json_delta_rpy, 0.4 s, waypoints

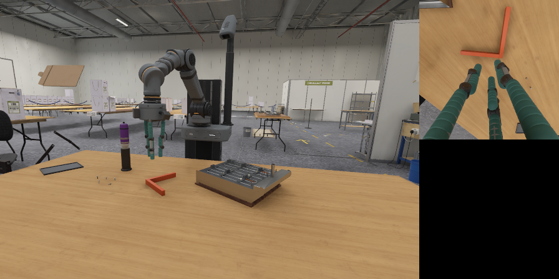R 587 -51 873, 1 1 -100, 98 18 1, 34. Base. Camera 1297 303 1086, -97 -18 -19, -19 98 2

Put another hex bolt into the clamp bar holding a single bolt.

{"arm": {"position": {"x": 30.1, "y": -141.9, "z": -10.5}, "rotation": {"roll": 0.0, "pitch": 0.2, "yaw": 17.2}}, "base": {"forward": 0.0, "left": -0.2, "turn_left": 0.0}}
